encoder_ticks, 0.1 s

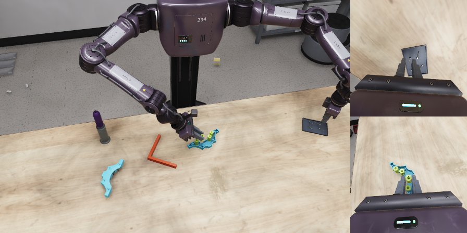R joints 91 41 -113 102 -28 15 66, 488 -1 74, 5 68 -73, 100 -5 2, 16. L joints 98 73 -115 62 -76 11 -48, 437 592 51, -2 -3 -100, 79 -61 0, 16. Torso joints 658. Base. Camera 1183 -183 1108, -62 6 -79, 10 99 0
3084,2516,758,3204,1729,2217,2796,16,3158,2877,740,2759,1178,2178,1506,16,658,0,0,2048

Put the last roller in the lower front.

3097,2509,726,3198,1768,2232,2818,0,3160,2879,749,2759,1168,2173,1503,16,654,0,0,2048
